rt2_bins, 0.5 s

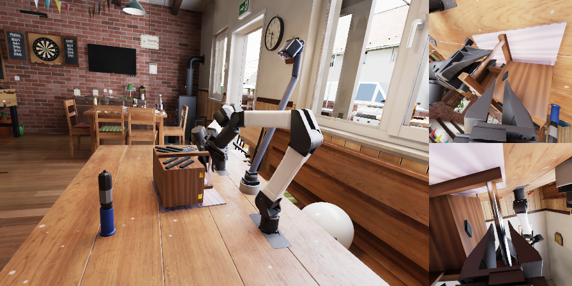R 199 -40 98, -7 96 -28, -100 -7 0, 30. L 195 31 167, 39 -51 -77, 39 85 -37, 20. Camera 474 923 483, -28 -93 -24, -96 27 7

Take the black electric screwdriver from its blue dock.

0 128 129 129 129 128 129 118 161 115 159 89 148 159 188
